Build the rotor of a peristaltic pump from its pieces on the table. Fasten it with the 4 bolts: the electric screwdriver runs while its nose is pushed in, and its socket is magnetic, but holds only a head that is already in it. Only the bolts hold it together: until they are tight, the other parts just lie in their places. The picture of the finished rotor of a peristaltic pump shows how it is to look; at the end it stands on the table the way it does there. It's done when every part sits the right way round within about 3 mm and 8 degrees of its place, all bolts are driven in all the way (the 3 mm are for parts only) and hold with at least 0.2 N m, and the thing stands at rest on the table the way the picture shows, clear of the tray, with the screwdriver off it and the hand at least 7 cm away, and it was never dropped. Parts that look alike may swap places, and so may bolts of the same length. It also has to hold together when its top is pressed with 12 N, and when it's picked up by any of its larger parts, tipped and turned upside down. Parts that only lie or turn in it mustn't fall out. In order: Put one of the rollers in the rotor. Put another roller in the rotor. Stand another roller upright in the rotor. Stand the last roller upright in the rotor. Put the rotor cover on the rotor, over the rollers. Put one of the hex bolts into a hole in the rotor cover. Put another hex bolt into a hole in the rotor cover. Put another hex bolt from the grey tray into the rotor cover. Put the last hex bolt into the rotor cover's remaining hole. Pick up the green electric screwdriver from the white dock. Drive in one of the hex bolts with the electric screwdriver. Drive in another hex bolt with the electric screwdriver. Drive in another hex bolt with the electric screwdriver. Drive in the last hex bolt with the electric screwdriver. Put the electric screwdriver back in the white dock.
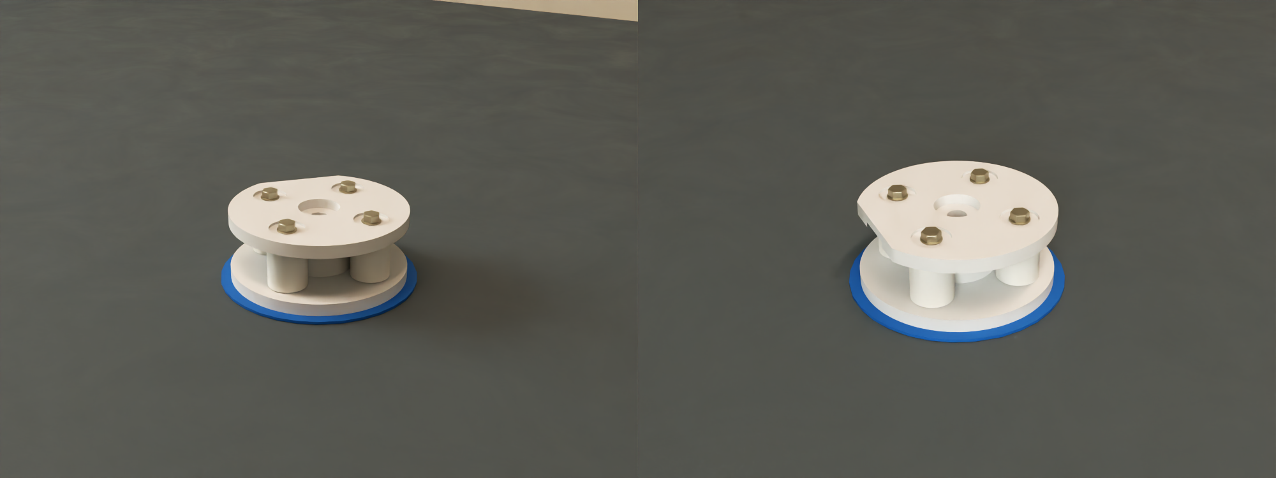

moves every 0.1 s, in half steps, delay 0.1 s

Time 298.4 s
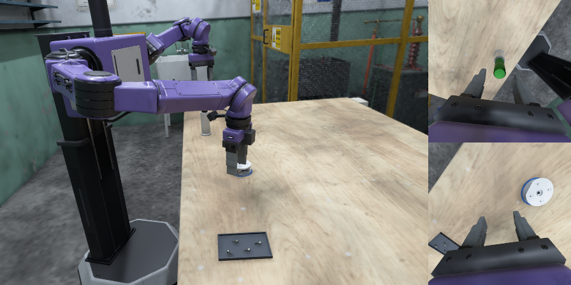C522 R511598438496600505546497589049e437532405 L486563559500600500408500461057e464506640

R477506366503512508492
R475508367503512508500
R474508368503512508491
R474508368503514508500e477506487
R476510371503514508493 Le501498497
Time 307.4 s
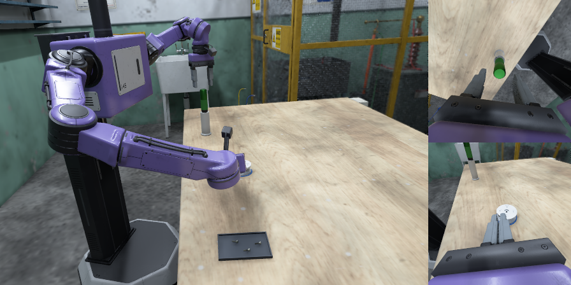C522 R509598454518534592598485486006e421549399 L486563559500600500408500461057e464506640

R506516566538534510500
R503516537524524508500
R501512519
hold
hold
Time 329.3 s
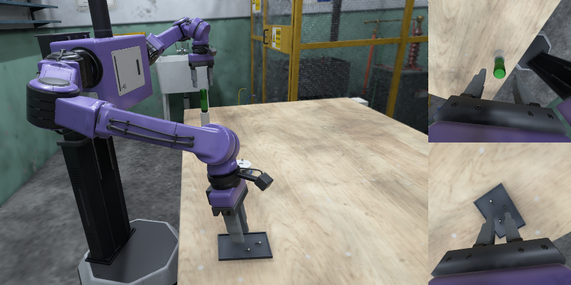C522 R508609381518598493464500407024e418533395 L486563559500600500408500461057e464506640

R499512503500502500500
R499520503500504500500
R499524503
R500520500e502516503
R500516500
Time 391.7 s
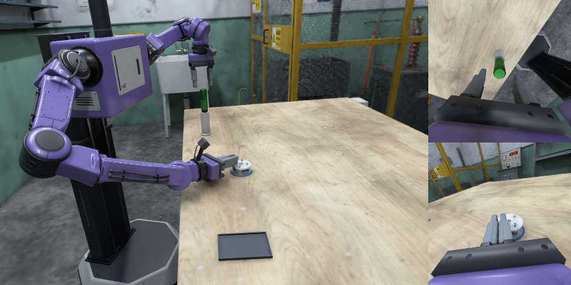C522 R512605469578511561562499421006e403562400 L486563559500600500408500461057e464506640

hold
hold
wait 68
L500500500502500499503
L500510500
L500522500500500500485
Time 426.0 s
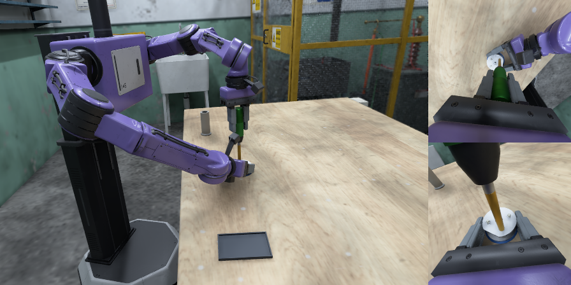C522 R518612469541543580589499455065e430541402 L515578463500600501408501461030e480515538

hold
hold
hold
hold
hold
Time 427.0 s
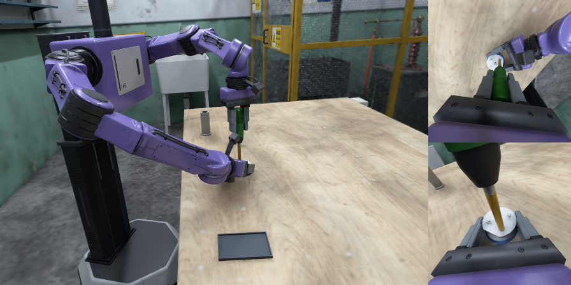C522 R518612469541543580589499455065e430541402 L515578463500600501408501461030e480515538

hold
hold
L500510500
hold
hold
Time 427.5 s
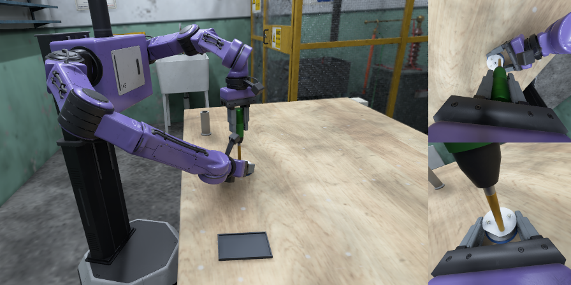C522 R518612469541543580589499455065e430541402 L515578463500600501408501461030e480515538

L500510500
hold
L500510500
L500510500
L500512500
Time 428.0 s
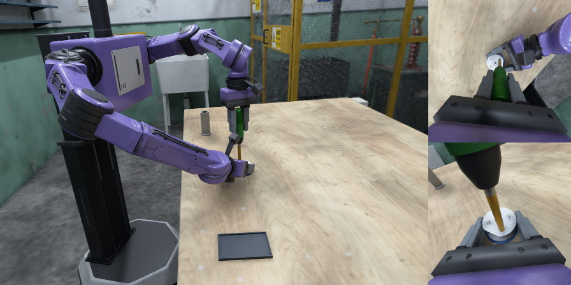C522 R518612469541543580589499455065e430541402 L515578463500600501408501461030e480515538

hold
hold
hold
hold
hold
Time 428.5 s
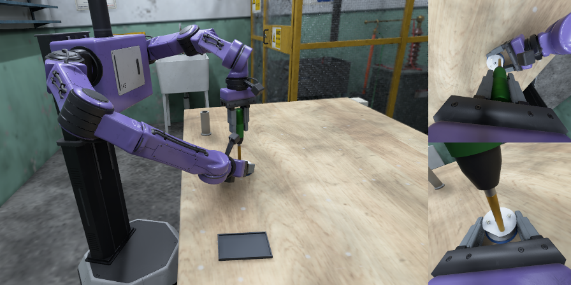C522 R518612469541544580589498455065e430541402 L515579463500600501408501461030e480515538

hold
hold
hold
hold
hold
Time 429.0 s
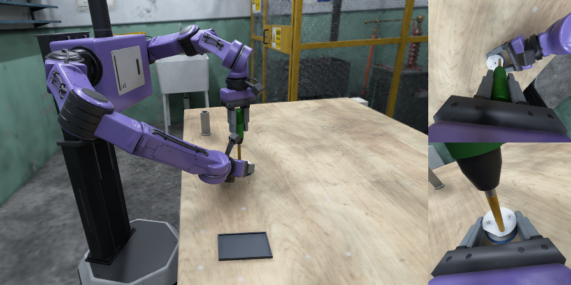C522 R518612469541544580589498455065e430541402 L515579463500600501408501461030e480515538

hold
hold
hold
hold
hold
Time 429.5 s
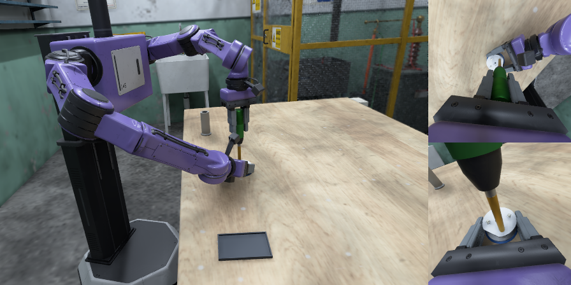C522 R518612469541544580589498455065e430541402 L515579463500600501408501461030e480515538

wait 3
L500506500
L500494500
L498478504
L493468514e515478526
L485464527
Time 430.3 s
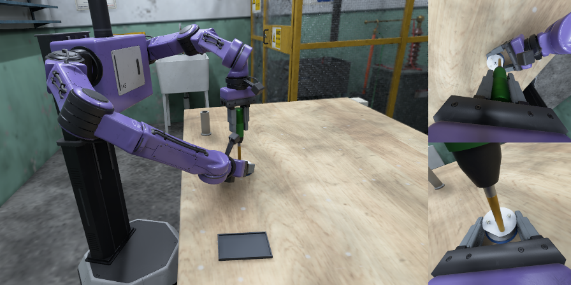C522 R518612469541544580589498455065e430541401 L515578463500600501408501461030e480515538

L480472538
L480490538
L485500527
hold
hold
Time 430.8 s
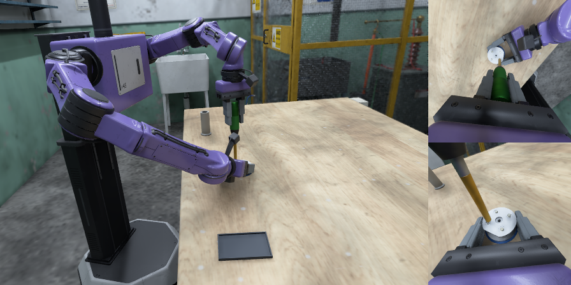C522 R518612469541543580589499455065e430541402 L512574469500600501408501461030e484509547

hold
hold
hold
hold
hold
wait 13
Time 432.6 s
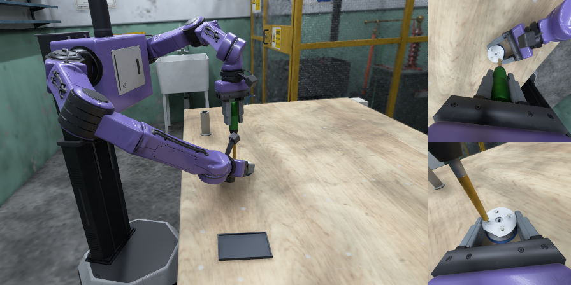C522 R518612469541543580589499455065e430541402 L512574470500600501408500461030e485508548

hold
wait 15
L501502502
L503506505
L504508507
L503510505
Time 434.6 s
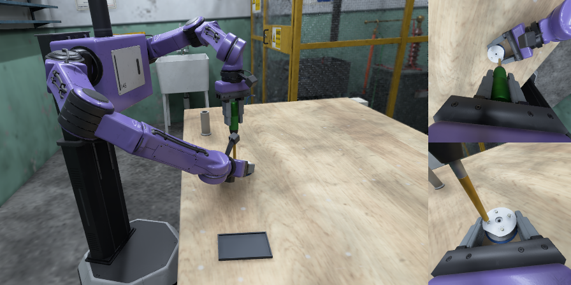C522 R518612469541543580589499455065e430541402 L512575470500600501408500461030e485509548

L499508503
L498506501
L497504499
L500508500
hold
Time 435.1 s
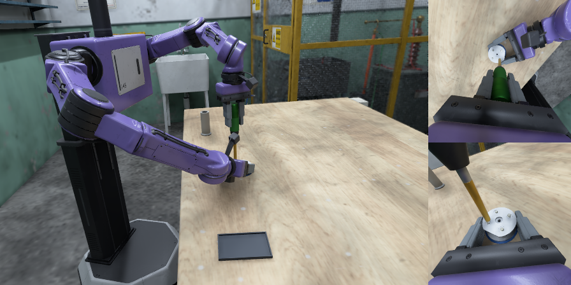C522 R518612469541543580589499455065e430541402 L512576470500600501408501461030e485509548

L500510500
L497510499
L496512498
L495512496
L496512498
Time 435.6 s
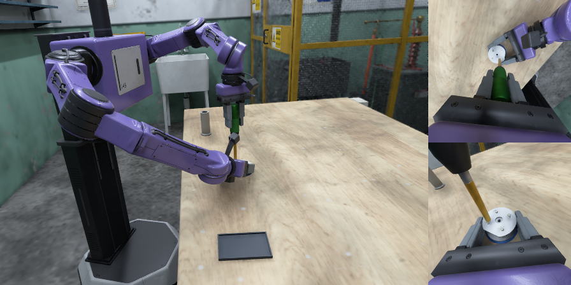C522 R518612469541543580589499455065e430541402 L512577470501600501408501461030e485509548

hold
L498512501
hold
hold
hold
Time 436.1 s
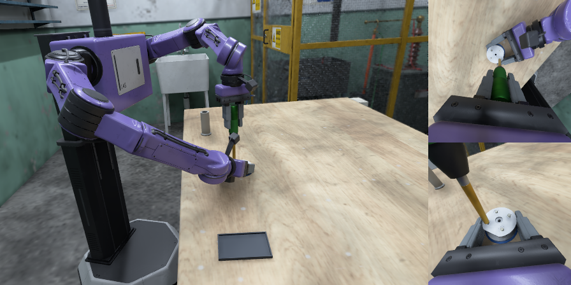C522 R518612469541543580589499455065e430541402 L512577470500600501408500461030e485510547

hold
L500508500
hold
hold
L500510500
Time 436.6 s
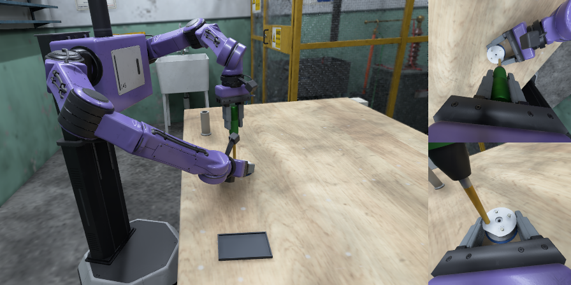C522 R518612469541544580589498455065e430541402 L512578470500600501408500461030e485510547

hold
hold
hold
hold
L500510500
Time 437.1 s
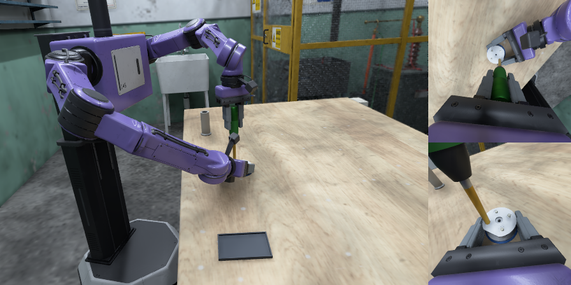C522 R518612469541543580589498455065e430541402 L512578470500600501408500461030e485510547

hold
hold
L501510502
hold
L501510502
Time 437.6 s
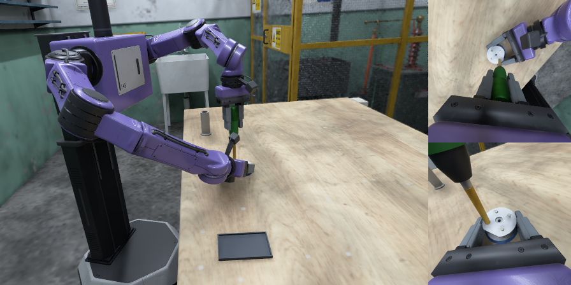C522 R518612469541543580589498455065e430541402 L512578470500600501408500461030e485510547

hold
L500510500
hold
L500510500
L500512500
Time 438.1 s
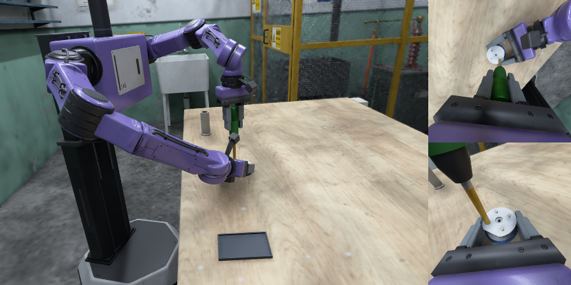C522 R518612469541544580589498455065e430541402 L512578470500600501408500461030e485510548

hold
hold
L500512500
hold
L500514500
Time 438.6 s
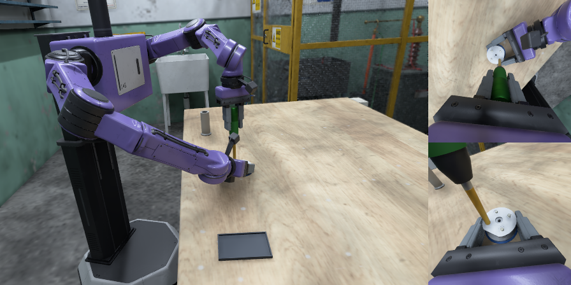C522 R518612469541544580589498455065e430541402 L512578470500600501408500461030e485510547

hold
hold
hold
hold
hold
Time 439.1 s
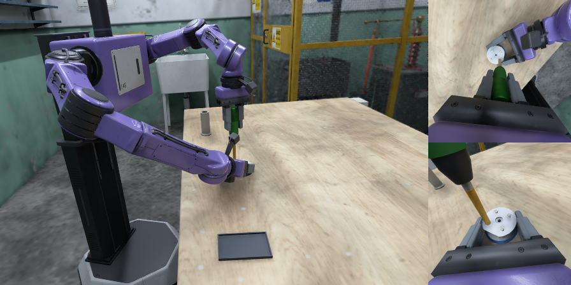C522 R518612469542544580589498455066e430541402 L512579470500600501408500461030e485510547

hold
hold
hold
hold
hold
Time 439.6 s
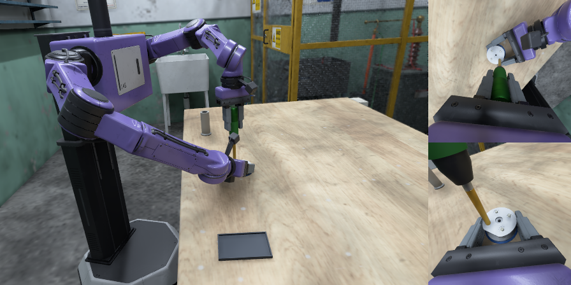C522 R518612469542544580589498455066e430541402 L512579470500600501408500461030e485510547

hold
hold
hold
hold
hold
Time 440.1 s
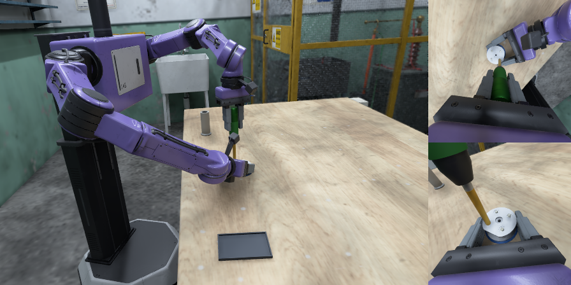C522 R518612469542544580589498455066e430541402 L512579470500600501408500461030e485510547

hold
L502506499
L502496499
L506482498
L517472496
L530468491
L544470487
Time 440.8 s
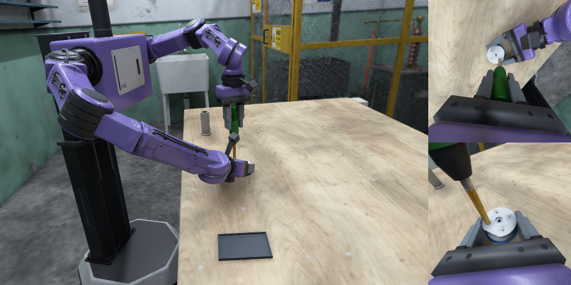C522 R518612469542544580589498455066e430541401 L512577470499600501408499461030e485510547

L546484486
L543498485
L534504489
hold
hold
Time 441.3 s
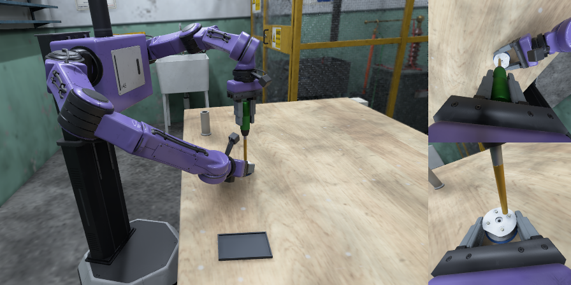C522 R518612469542544580589498454065e430541401 L521574467500600501408500461030e481514540

hold
hold
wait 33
L501500502
L498502501
L498506501
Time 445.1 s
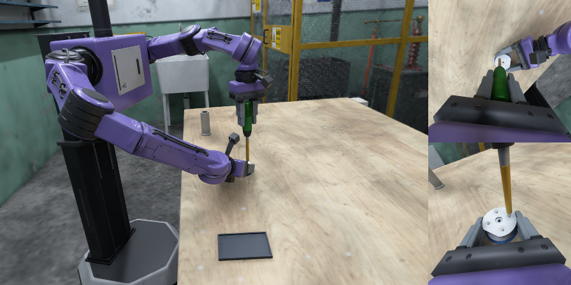C522 R518612469541543580589498455065e430541402 L522575467500600501408500461030e481515539

L498508501
L500508500
hold
L500504500
L498504501
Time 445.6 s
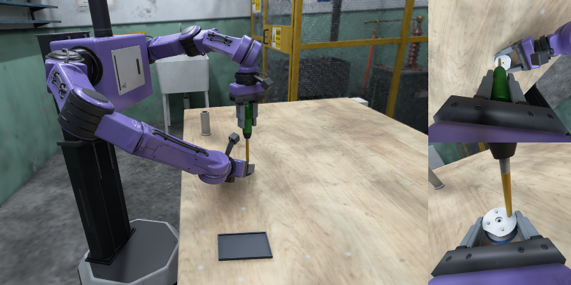C522 R518612469541543580589498455065e430541402 L522576467500600501408500461030e481516539

L498506501
L500508500
L500510500
L500510500
L500510500
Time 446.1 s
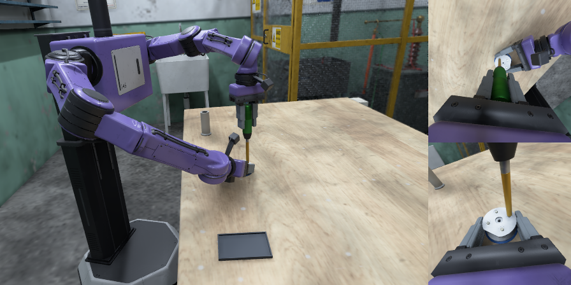C522 R518612469541543580589499455065e430541402 L522577467500600501408500461030e481516539

L500512500
hold
L500510500
hold
hold
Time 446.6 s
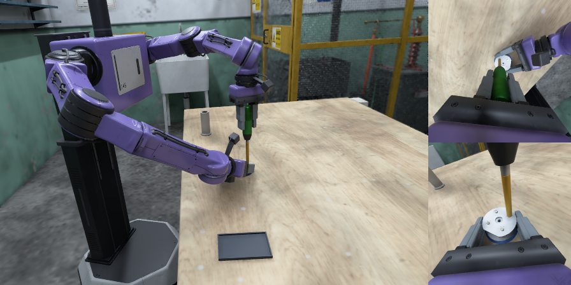C522 R518612469541543580589498455065e430541402 L522577467500600501408500461030e481516539

hold
L500508500
hold
hold
L500508500
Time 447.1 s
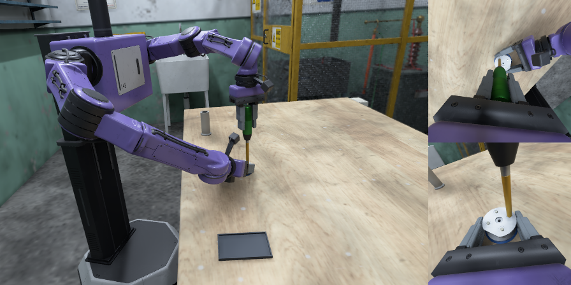C522 R518612469541544580589498455065e430541402 L522578467500600501408500461030e481517539

L500510500
hold
hold
L500510500
hold
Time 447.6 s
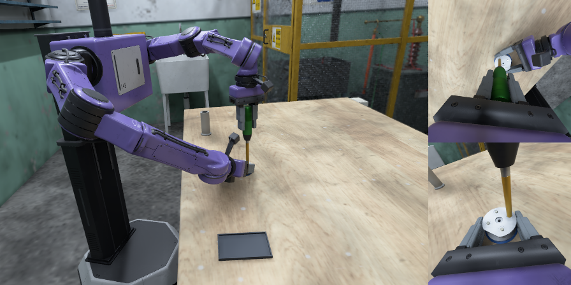C522 R518612469541544580589498455065e430541402 L522578467500600501408500461030e481517539

hold
hold
hold
L500510500
hold
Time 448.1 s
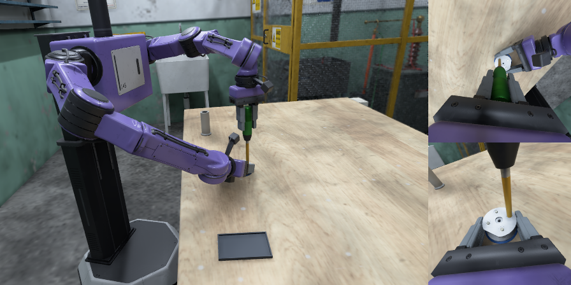C522 R518612469541544580589498455065e430541402 L522578467500600501408500461030e481517539

hold
L500510500
hold
L500510500
hold
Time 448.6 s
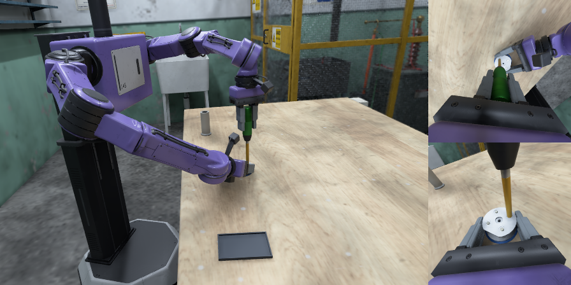C522 R518612469541544580589498455065e430541402 L522578467500600501408500461030e481517539

L500510500
hold
L502512499
hold
hold
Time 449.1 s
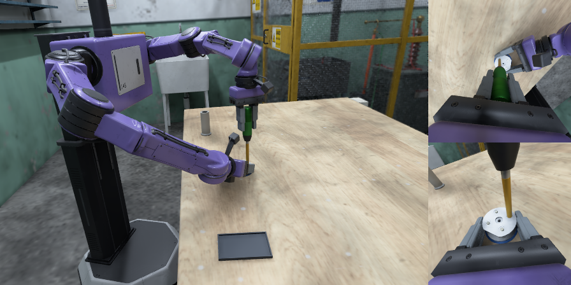C522 R518612469541544580589498455065e430541402 L522578467500600501408500461030e481517539

L500512500
hold
hold
hold
hold
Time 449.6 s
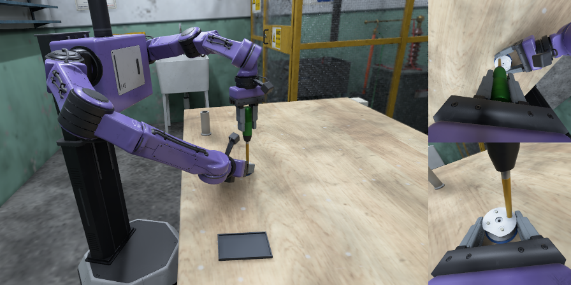C522 R518612469541544580589498455065e430541402 L522579467500600501408500461030e481517539

hold
hold
hold
hold
hold
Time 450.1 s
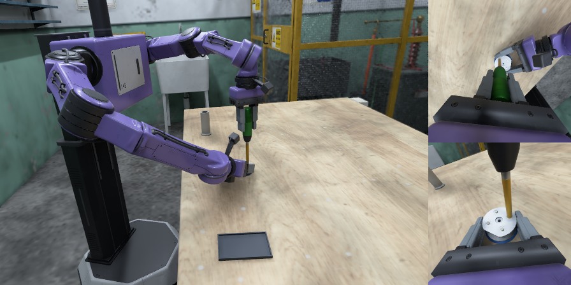C522 R518612469541544580589498455065e430541402 L522579467500600501408500461030e481517539

hold
hold
hold
hold
hold
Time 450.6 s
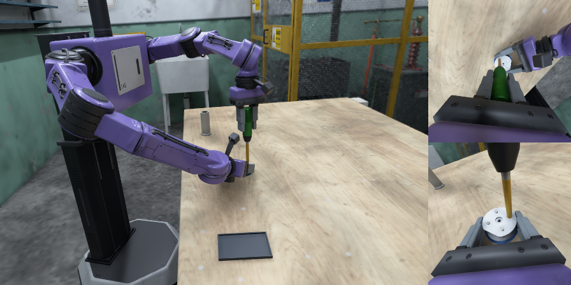C522 R518612469541544580589498455065e430541402 L522579467500600501408500460030e481517539

hold
hold
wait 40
L500496500
L498478501
L495454513
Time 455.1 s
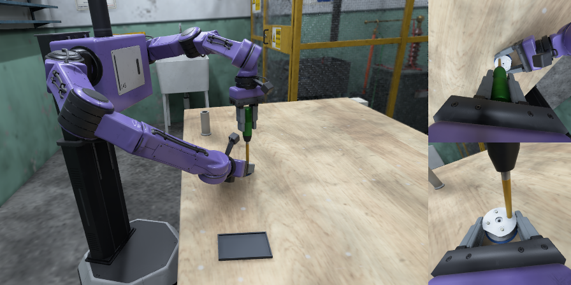C522 R518612469541544580589498455065e430541402 L522578467500600501408500461030e481517539

R498500501500500500517 L486434529
L475422560e535426587
L462428586
L456440610
L452448619
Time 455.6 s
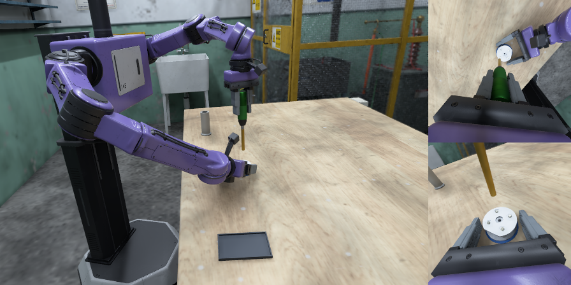C522 R518612469541543580589498455082e430541401 L517565478501600500408501461030e487503556

R497492492 L452456622
R491480480 L451462620
R485466460 L450466623e495462629
R478456442 L450470626
R471448425 L451474627
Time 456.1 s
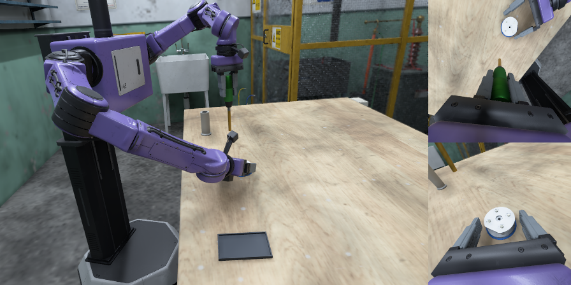C522 R516608464542544580589498454082e426538399 L507558503501600500408501461030e487492583

R470442412 L451480627
R467438401 L449482628
R468436396e436474476 L449484628
R467436394 L449486628e454510628
R466434395 L449488628
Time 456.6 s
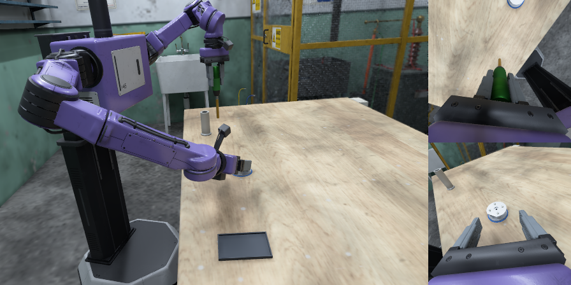C522 R509596445542543580589498454082e413531393 L498554528501600500408501461030e480490610

R466440403 L450492626
R468446413 L450494626
R473456429 L452508619
R477464445 L457524611
R485474464 L469558583
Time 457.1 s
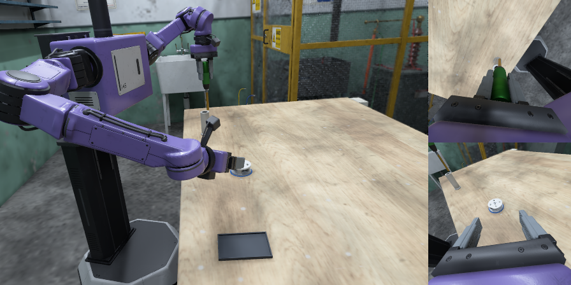C522 R504586429542543580589498454082e405529391 L489554551501600500408501461030e470496630

R492486481 L483590550
L493608519
L499606506
L500586500
L498564501500500500500
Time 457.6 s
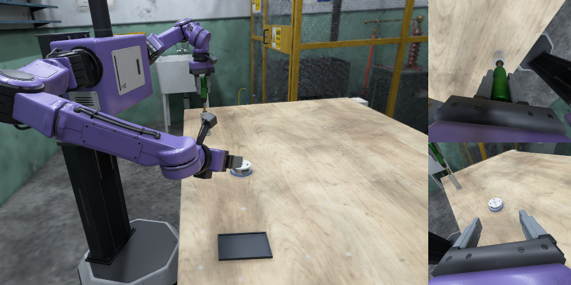C522 R502583425542544580589498455082e402528391 L486572559500600501408500461030e465508639

L498544501
L498528501
L500520500
L500516500
L500516500
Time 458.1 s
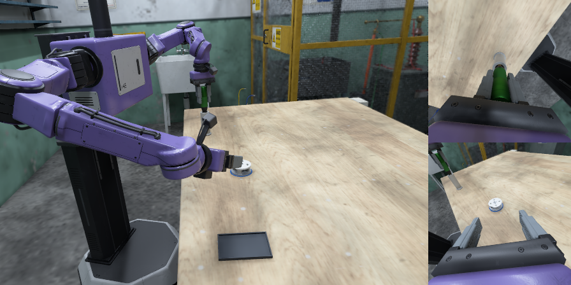C522 R502583425541543580589498455082e402528391 L486581559500600501408500461030e467511639

L500516500e504512499
L500512500
hold
L500502500
hold
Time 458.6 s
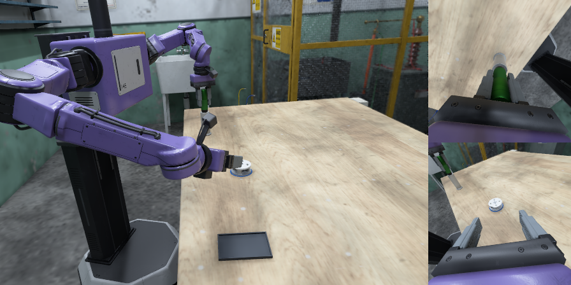C522 R502583425541543580589498455082e402528391 L486583559500600501408500461030e468512639

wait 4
L500500500500500500515
L500500500500500500514
hold
hold
L500498500
L500486500
L501468502500500500503
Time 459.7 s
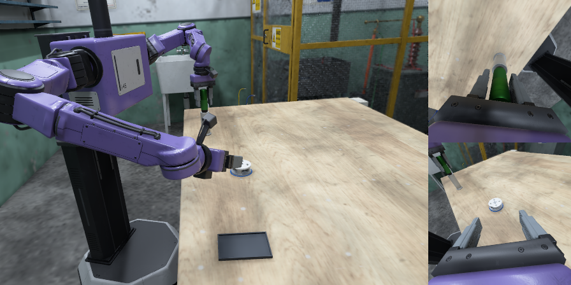C522 R502583425541543580589498455082e402528391 L486583559500600501408500461044e468512639

L501444502
L499428503500500500503
L498418501
L498418501
L499426498
